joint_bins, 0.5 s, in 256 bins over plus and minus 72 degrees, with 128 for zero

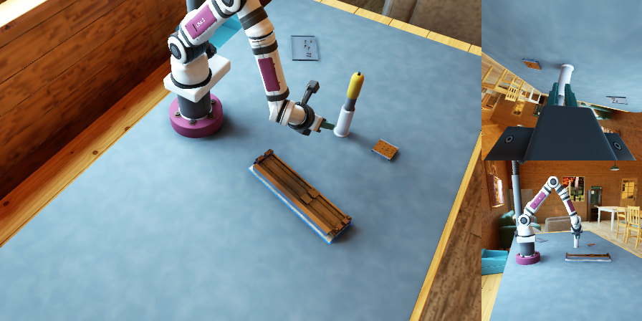R joints 11 35 121 63 57 5, 397 101 115, 27 69 -67, -96 22 -17, 11. Camera 606 -670 946, -33 51 -80, 84 55 0

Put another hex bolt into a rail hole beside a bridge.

86 111 145 149 93 149 36
